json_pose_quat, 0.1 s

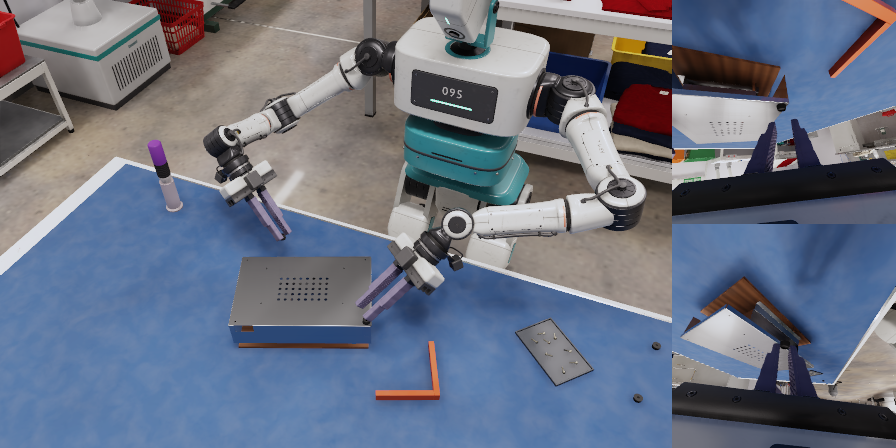R 497 -272 131, 18 69 -70, -97 25 0, 16. L 610 14 135, 64 -47 -61, 60 80 1, 26. Base. Camera 1268 360 1111, -61 -38 -70, -49 87 -5
{"right": {"position": [0.497, -0.272, 0.131], "rotation": [0.307, -0.562, 0.730, 0.238], "gripper": 0.016}, "left": {"position": [0.610, 0.014, 0.135], "rotation": [0.419, 0.285, 0.851, -0.136], "gripper": 0.026}, "base": [0.000, 0.000, 0.000]}

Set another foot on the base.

{"right": {"position": [0.542, -0.300, 0.139], "rotation": [0.316, -0.521, 0.762, 0.218], "gripper": 0.012}, "left": {"rotation": [0.418, 0.285, 0.851, -0.137]}}
